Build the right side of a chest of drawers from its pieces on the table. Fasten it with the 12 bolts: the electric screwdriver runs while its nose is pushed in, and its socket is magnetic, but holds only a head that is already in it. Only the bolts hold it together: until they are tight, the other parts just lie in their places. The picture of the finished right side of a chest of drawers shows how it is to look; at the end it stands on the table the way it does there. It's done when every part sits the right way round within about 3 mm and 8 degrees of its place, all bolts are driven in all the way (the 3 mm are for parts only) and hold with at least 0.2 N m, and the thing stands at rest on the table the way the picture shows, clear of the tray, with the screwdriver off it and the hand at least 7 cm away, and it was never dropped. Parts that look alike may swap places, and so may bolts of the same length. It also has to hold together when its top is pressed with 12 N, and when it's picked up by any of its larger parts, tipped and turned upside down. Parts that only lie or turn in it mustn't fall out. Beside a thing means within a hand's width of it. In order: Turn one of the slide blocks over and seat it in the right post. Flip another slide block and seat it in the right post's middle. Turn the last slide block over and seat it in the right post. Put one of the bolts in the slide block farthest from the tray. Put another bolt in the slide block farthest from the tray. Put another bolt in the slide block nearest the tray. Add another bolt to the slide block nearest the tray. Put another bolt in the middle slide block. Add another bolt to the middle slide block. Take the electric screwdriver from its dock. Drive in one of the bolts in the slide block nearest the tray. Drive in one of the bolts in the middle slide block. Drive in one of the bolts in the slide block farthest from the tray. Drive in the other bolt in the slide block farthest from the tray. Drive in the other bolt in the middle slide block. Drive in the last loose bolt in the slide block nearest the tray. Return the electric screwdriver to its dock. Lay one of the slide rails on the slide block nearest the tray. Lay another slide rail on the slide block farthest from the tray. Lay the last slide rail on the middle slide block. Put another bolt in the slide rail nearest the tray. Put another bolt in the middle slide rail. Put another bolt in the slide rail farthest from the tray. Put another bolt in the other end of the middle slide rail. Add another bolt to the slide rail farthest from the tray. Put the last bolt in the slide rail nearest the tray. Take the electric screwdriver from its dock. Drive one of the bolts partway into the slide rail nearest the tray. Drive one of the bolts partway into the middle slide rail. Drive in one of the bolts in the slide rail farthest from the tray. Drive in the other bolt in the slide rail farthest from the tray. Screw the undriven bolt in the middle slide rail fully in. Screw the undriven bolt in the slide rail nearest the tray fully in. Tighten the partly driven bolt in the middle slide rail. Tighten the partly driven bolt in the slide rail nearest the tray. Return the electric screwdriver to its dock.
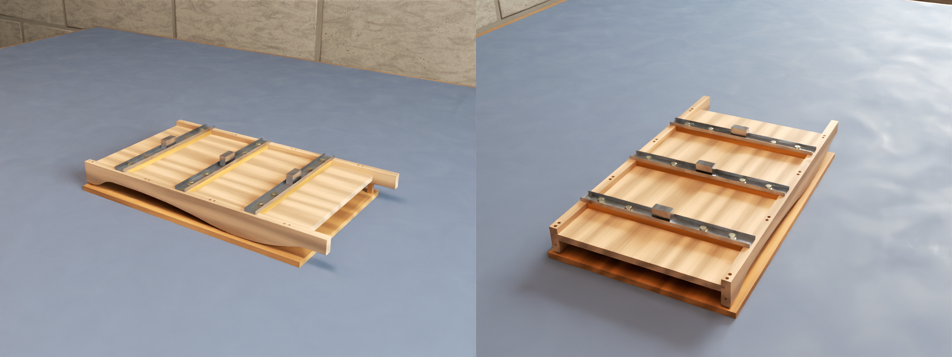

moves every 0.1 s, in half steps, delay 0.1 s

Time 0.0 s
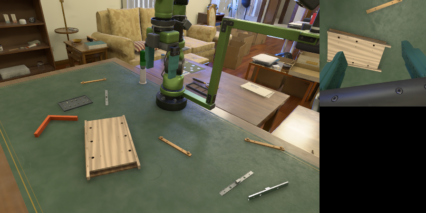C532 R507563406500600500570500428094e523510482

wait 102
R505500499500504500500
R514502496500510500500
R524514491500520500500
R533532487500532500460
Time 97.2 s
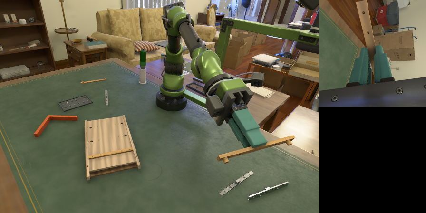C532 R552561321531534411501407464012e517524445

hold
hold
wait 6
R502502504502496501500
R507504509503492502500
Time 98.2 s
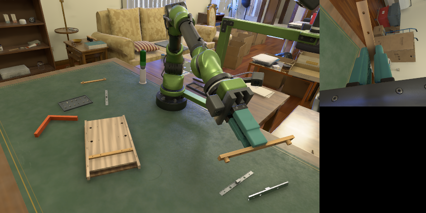C532 R552561321532535412502407464012e518524446

R509504512505490503500
R511506516509486505500e505496503
R511508520513482505500
R509514528517480507500
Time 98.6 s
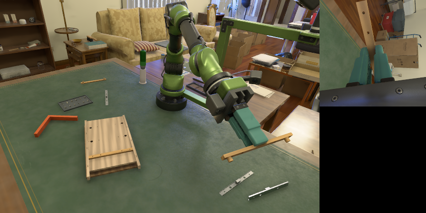C532 R554562323538539416507408461012e519524446

R508516535517478510500
R505518540521474512500
R499522546523472516500
R492524553524472519500
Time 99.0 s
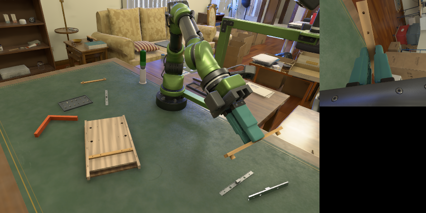C532 R555565330546550427519414452012e520523447

R482526559525472521500e505498503
R471526564527470525500
R463524571528470528500e509496505
R446522580529474533500
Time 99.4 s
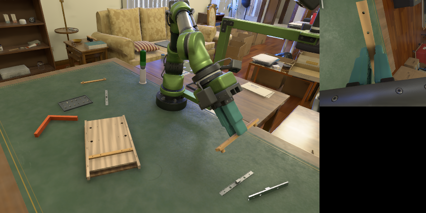C532 R552570342551569449542428444012e520522448

R432518592531476539500e513486521
R416510604531480542500
R408500609530486543500e516476544
R408490606528496540500
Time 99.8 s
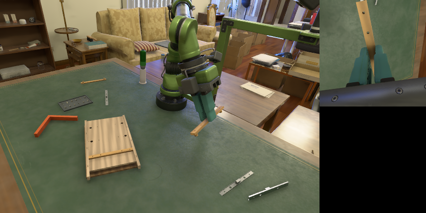C532 R537575363534591477571460442012e523519454

R420484597522502534500e514478552
R431482587519506527500
R446480573517508522500
R458482556513510517500
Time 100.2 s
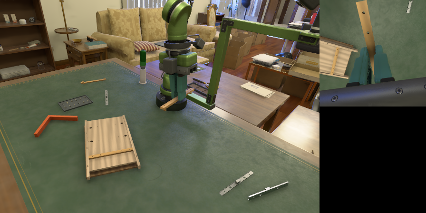C532 R519572384509599494577489437012e525514465

R472488539507508511500
R485494521504504505500
hold
hold
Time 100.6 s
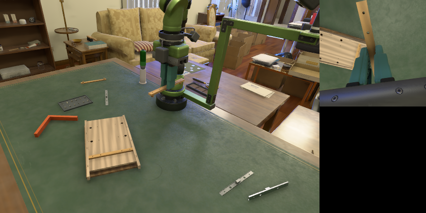C532 R513569394501600500574499433012e525512470

hold
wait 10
R495496501500496500500
R486490501500492500500
R473486503500480500500
